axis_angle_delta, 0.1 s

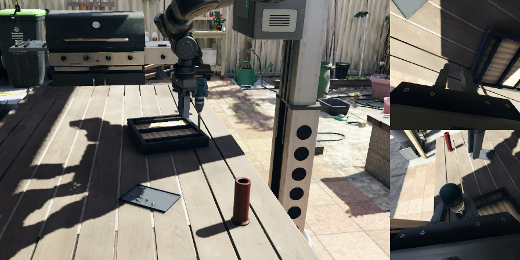R 297 102 199, -7 77 -63, 100 10 0, 36. L 367 280 181, 0 0 -100, 25 -97 0, 28. Base. Camera 453 1439 543, -10 -93 -34, -99 10 2

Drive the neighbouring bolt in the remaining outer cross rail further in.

right position: 0.0 0.0 0.4; rotation: -0.01 0.01 -1.00 1.0; gripper: 0.0
left position: 0.0 0.0 0.0
base: 0.0 0.0 0.0
